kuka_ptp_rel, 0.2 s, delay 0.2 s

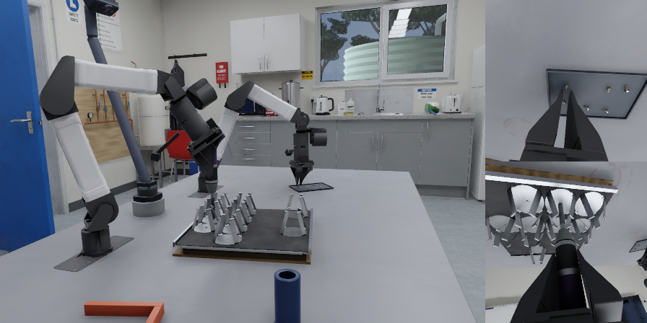R joints 51 -16 112 53 102 20, 259 -91 161, 48 26 -84, -47 89 1, 33. L joints -16 24 97 59 85 -81, 399 430 24, 3 -8 -100, 90 44 -1, 10. Camera 672 -941 344, -34 93 -16, 94 34 -3

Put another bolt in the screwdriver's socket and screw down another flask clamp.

R: PTP_REL {A1 0.20, A2 0.94, A3 -4.94, A4 3.60, A5 0.04, A6 0.24}
R: GRIP(22.9)
L: PTP_REL {A1 0.00, A2 0.00, A3 0.05, A4 -0.06, A5 0.00, A6 0.00}
